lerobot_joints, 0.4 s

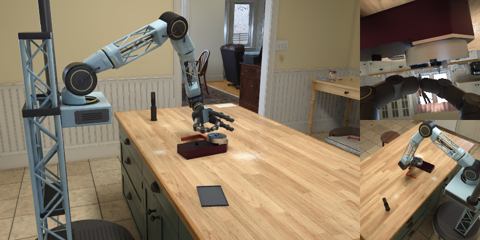R joints -4 59 17 101 -72 88 85, 670 -59 865, -5 -92 -38, 97 -13 19, 0, tips 0 -13 158, 30 113 166, 0 10 160, -30 113 166. Torso joints 507. Camera -14 -1526 1362, 32 91 -26, 94 -33 0
{"j1.pos": -4.3, "j2.pos": 58.8, "j3.pos": 17.3, "j4.pos": 101.1, "j5.pos": -72.4, "j6.pos": 87.6, "j7.pos": 85.3, "grip.pos": 0, "thumb_x.pos": 0.0, "thumb_y.pos": -12.9, "thumb_z.pos": 157.7, "index_x.pos": 30.3, "index_y.pos": 112.9, "index_z.pos": 166.0, "middle_x.pos": 0.0, "middle_y.pos": 9.8, "middle_z.pos": 160.2, "ring_x.pos": -30.3, "ring_y.pos": 113.1, "ring_z.pos": 165.8, "t1.pos": 507.5}

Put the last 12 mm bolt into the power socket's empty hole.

{"j1.pos": -4.4, "j2.pos": 59.7, "j3.pos": 16.8, "j4.pos": 100.8, "j5.pos": -72.6, "j6.pos": 87.1, "j7.pos": 85.8, "grip.pos": 0, "thumb_x.pos": 0.0, "thumb_y.pos": -11.0, "thumb_z.pos": 156.2, "index_x.pos": 30.3, "index_y.pos": 113.8, "index_z.pos": 165.7, "middle_x.pos": 0.0, "middle_y.pos": 7.1, "middle_z.pos": 158.8, "ring_x.pos": -30.3, "ring_y.pos": 113.1, "ring_z.pos": 165.7, "t1.pos": 507.3}
